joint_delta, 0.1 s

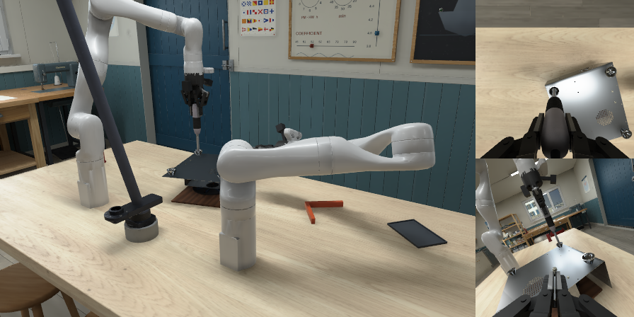R joints -56 86 -70 116 -14 32 93, 436 -121 180, 0 99 -13, 92 -5 -39, 2. L joints -1 19 -30 89 10 74 -31, 454 176 293, 0 0 -100, 0 -100 0, 31. Camera -679 -907 599, 75 58 -31, 61 -79 -2

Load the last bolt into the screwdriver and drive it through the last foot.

R547550452525550411588499 L503503501506504493495490
